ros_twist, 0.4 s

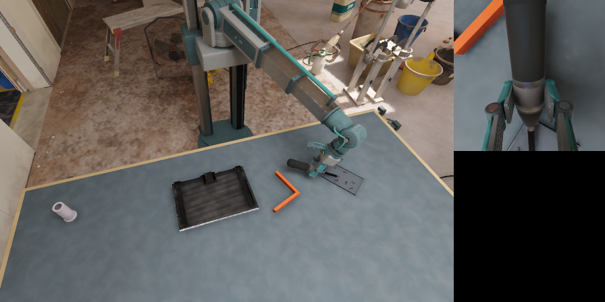R 724 190 49, -13 -33 -93, -93 36 0, 34. Base. Camera 1177 -277 909, -59 14 -79, 27 96 -3

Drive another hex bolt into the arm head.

twist: {linear: {x: 0.025, y: 0.055, z: -0.003}, angular: {x: 0.00, y: 0.00, z: 0.00}}
gripper: {position: 0.000}
cmd_vel: {linear: {x: 0.000, y: 0.000}, angular: {z: 0.000}}
